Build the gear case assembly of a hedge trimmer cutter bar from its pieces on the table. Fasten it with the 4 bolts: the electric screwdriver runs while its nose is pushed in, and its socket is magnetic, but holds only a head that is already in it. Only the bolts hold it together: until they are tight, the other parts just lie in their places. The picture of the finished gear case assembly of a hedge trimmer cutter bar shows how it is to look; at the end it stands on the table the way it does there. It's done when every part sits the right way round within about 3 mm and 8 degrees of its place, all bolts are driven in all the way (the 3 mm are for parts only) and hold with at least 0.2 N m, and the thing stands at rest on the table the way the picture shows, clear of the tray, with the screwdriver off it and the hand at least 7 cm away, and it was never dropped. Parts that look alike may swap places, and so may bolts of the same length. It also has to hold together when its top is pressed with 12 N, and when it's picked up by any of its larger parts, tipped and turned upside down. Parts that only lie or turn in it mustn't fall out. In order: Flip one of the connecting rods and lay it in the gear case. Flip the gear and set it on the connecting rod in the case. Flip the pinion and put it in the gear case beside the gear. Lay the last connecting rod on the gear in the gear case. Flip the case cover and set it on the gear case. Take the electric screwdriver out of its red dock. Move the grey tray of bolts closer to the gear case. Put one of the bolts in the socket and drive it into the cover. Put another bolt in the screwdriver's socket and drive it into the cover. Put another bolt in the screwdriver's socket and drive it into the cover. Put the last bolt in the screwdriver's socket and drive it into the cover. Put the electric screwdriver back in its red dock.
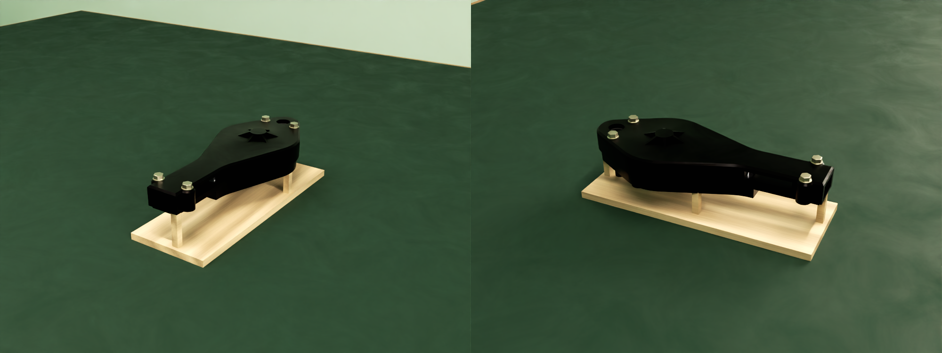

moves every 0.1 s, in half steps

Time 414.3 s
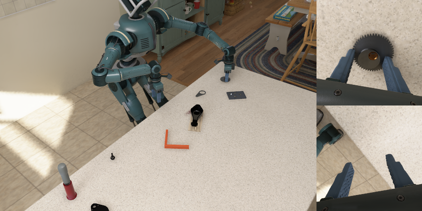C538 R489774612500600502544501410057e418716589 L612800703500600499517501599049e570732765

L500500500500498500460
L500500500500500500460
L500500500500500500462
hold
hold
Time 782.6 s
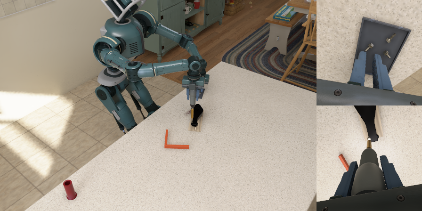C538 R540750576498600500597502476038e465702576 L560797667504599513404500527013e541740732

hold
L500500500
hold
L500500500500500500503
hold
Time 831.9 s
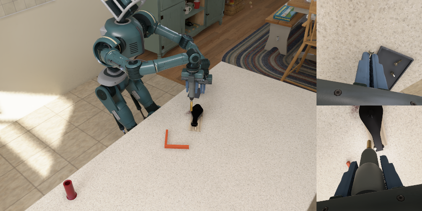C538 R540745589498600500596502474038e466700577 L562792654502600500401502512003e540737726

R497484543500506500500 L475488472463498503500
R498482548500506500500 L473490471461498502500
R499478551500506500500 L473490471461496502500
R499478551500506500500 L472490473462498504500
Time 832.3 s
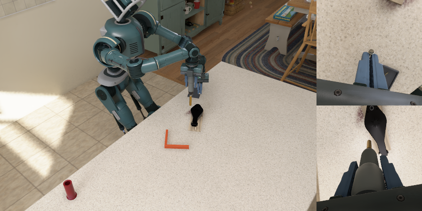C538 R539743597498600500595502470038e467699579 L557790649501597477401504509003e539743735

R498480548500506500500 L472490473462498504500
R498482548500506500500 L473488476461498502500
R497482550500506500500 L474488474461498502500
R497482550500508500500 L474488474461498502500
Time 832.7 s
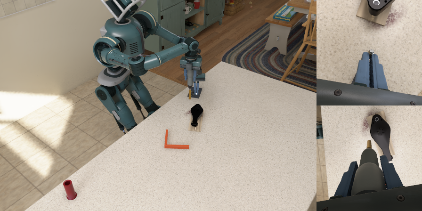C538 R539739608498600500594501465038e470697581 L551788643500586448400504506003e536750744

R498484548500508500500 L474488474462498504500
R499484547500506500500 L474488474462498504500
R500484545500506500500 L474486474461498502500
R499486542500506500500 L473486476461498502500
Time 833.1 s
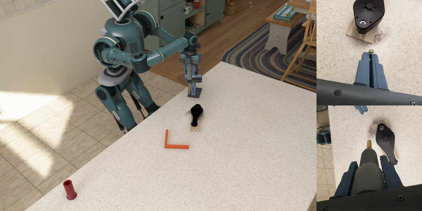C538 R539736618498600499592501460038e473695585 L545785637499568427400503504003e531756750

R499490542501504498500 L474486477462498504500
R500496538501504498500 L474486477462500504500
R499502532500504500500 L474484477463500503500
R500510526500504500500 L477484481466498502500
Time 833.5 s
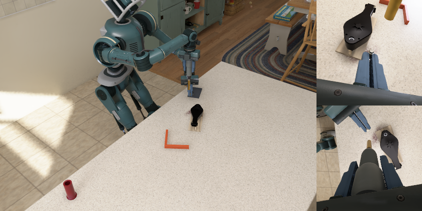C538 R539735625499600500591501458038e476694587 L541783633498549413400501503003e525763754

R499518516 L481488486475498503500
R498524506 L488492493483500501500
R499524502 L495496497
R500520500
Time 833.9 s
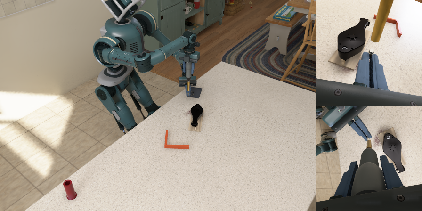C538 R538740628499600500590501457038e477697588 L538781630499534406400501502003e521765755

R500512500
R500506500
hold
L500498500
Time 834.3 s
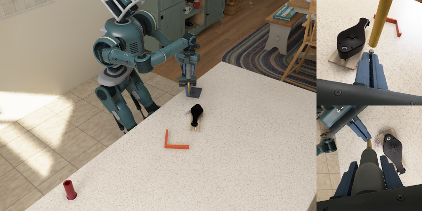C538 R539742628499600500590501457038e477698587 L538781631498534406400500502003e521765755

hold
hold
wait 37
R499500502
R498502503
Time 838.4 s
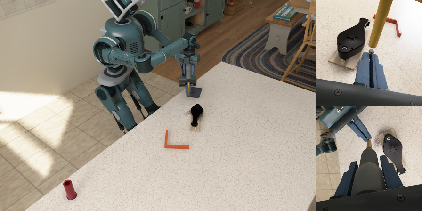C538 R539742628499600500590501457038e477698587 L538781631498534406400500502003e522765755

R497504505
R498504503
R499506502
hold
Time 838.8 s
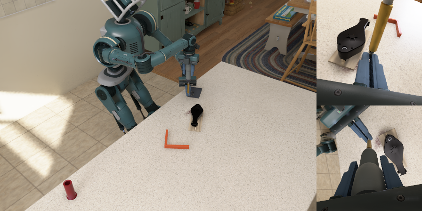C538 R538743629499600500590501457038e477698587 L538781631498534406400500502003e522765755

hold
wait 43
R500498500
R500500500
R500504500
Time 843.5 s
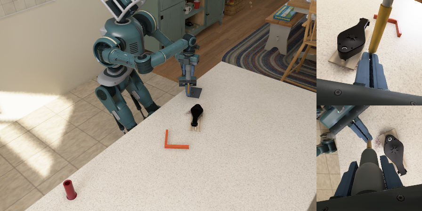C538 R538744629499600500590501457038e477699587 L538781631498534406400500502003e522765755

R500506500
R500504500
hold
hold
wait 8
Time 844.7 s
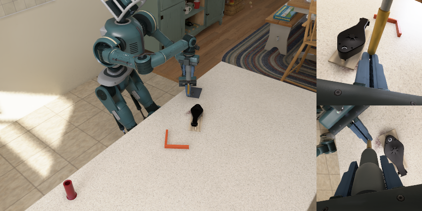C538 R538745629499600500590501457038e477699587 L538781630498534406400500502003e522765755

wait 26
L500500500500498500515
L500500500500498500510
L500500500500500500500
hold
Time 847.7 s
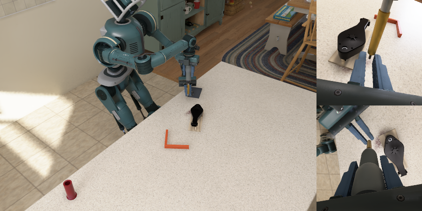C538 R538745629499600500590501457038e477699587 L537781630499534406400500501013e521766755

R500496500 L501500503
R500490500 L499498513
R501484498 L500494526502500501500
R508476495 L502492542510498504500
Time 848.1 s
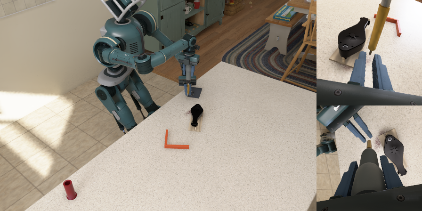C538 R538744629499600500590501457038e477698587 L538780633499534406400500501013e521765757

R516474486 L504492550518496509500
R531484473 L504500543528496513500
R545498462 L504508531533496516500
R551506457 L507512526535494515500
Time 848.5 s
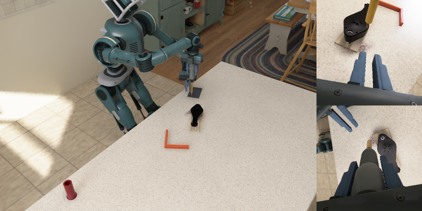C538 R544741624499600500590501457038e478697590 L538780642498550413400492498013e524761761

R548510457 L507514526535494515500
R542514463 L506512525534494514500
R535520467 L506510525535494515503
R528524475 L506512525535494515500
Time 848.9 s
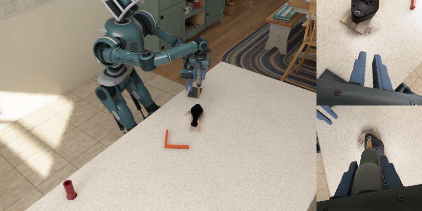C538 R553744616499600500590501457038e482699594 L540782647495570428402483490016e528757758

R519528481 L506512525535492515496
R509530489 L506512528535492512500
R500530496 L506510528535492512500
R498522499 L506510528536492511500
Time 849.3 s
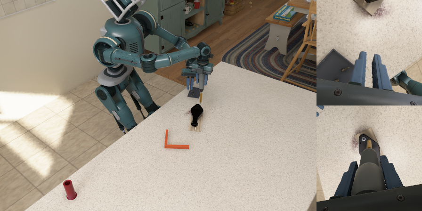C538 R556751613499600500590501457038e483702594 L541785653491585447405477480012e533753753

R498514499 L506510528536490511500
R500506500 L506508528535490508500
L506508528535490508500
L506506528536490506503
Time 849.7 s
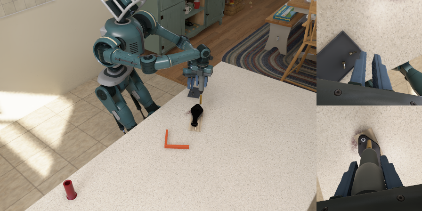C538 R556753613499600500590501457038e483703594 L542786658488595470408478467012e536749747

L508506529537488505500
L508506529537488505495
L505506529537488505500
L506506528536488504500e511474467
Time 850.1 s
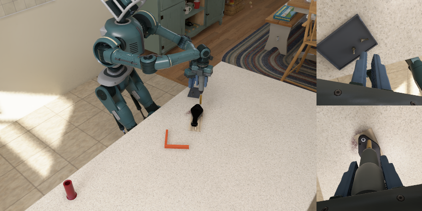C538 R556753613499600500590501457038e483703594 L544788664486599495412485454010e539745740

L506508528536488504500e513466468
L506512528536488504500e514464466
L506520525536490504500e510470466
L505530522529492502500e506478468
